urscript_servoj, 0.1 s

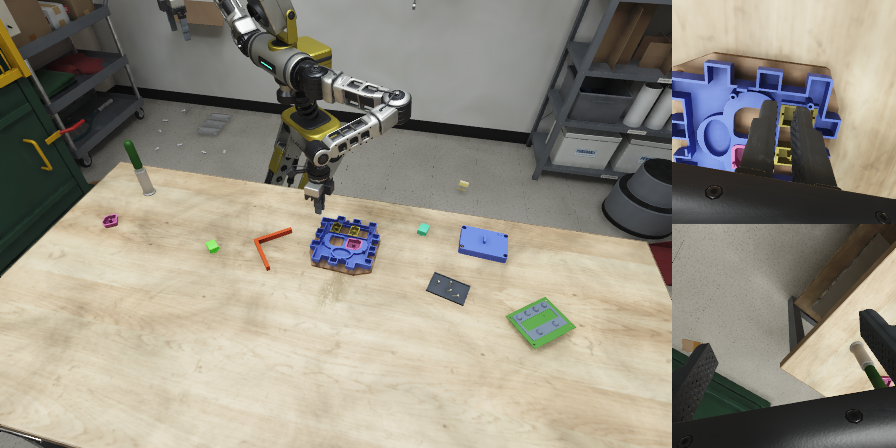R joints -6 132 42 105 -39 104 -140, 301 -267 466, -1 0 -100, -1 100 0, 110. L joints 85 111 -97 119 -95 78 -52, 246 492 124, 1 1 -100, -87 -50 -2, 13. Torso joints 392. Base. Camera 769 1258 983, -43 -56 -71, -79 61 0
servoj([-0.0967, 2.2958, 0.7414, 1.8387, -0.6841, 1.8156, -2.4395]) # right
rq_move(0) # right
servoj([1.4911, 1.9448, -1.7016, 2.0714, -1.6555, 1.3633, -0.9090]) # left
rq_move(226) # left
set_torso([0.392])
set_base([0.000, 0.000, 0.0000])

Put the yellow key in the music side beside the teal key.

servoj([1.4919, 1.8025, -1.6476, 2.0264, -1.6257, 1.4153, -0.8854]) # left
rq_move(133) # left
set_base([0.000, 0.000, -0.0002])
